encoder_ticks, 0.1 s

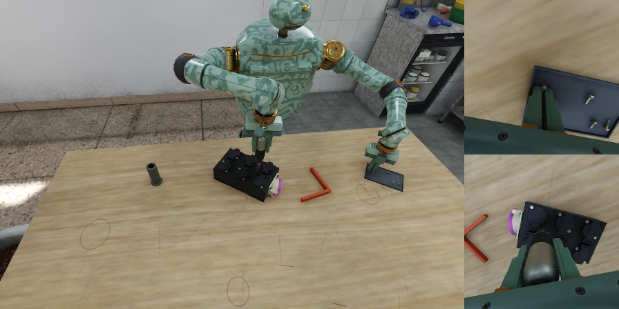R joints 125 32 -102 91 -108 107 32, 558 -161 232, 4 -1 -100, -16 -99 0, 34. L joints 67 58 -61 96 106 -107 33, 520 359 15, 0 0 -100, 57 82 0, 3. Torso joints 221. Base. Camera 1116 -328 797, -69 8 -72, 12 99 1
3469,2415,884,3079,814,3268,2408,34,2812,2707,1352,3137,3250,825,2419,3,221,0,0,2048

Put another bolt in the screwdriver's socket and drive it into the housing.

3462,2416,884,3082,810,3260,2414,24,2810,2706,1351,3134,3248,826,2417,4,220,0,0,2048
